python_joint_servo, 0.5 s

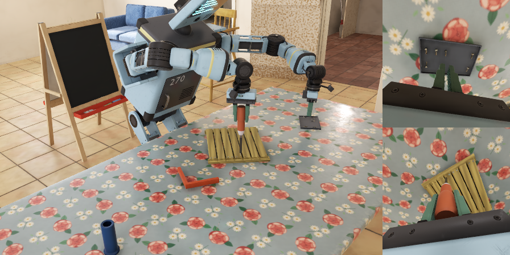R joints 140 22 -115 87 -68 75 117, 554 -114 190, 0 1 -100, -86 -50 0, 34. L joints 113 54 -100 74 -83 73 49, 576 403 49, 0 -11 -99, 49 -87 9, 8. Torso joints 388. Base. Camera 1414 -1212 810, -66 62 -43, 70 71 -4
right.servo_j([2.445, 0.387, -2.015, 1.514, -1.187, 1.307, 2.041])
right.gripper.move(0.034)
left.servo_j([1.973, 0.939, -1.745, 1.298, -1.451, 1.279, 0.847])
left.gripper.move(0.008)
torso.move(0.388)
base.move(0.000, 0.000, 0.000)

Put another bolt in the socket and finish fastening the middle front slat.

right.servo_j([2.444, 0.388, -2.015, 1.515, -1.187, 1.306, 2.041])
right.gripper.move(0.000)
left.servo_j([1.960, 0.918, -1.804, 1.237, -1.506, 1.262, 1.018])
left.gripper.move(0.009)
torso.move(0.389)
